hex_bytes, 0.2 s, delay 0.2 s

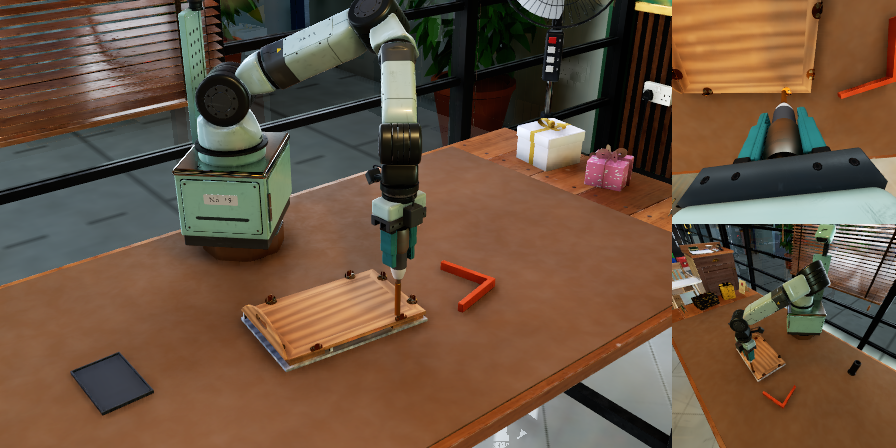R 102 708 1276, 0 100 0, 76 0 65, 37. Camera 875, -1 45 89, 100 2 0

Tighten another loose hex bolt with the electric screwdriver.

7F3800804800800800B4F
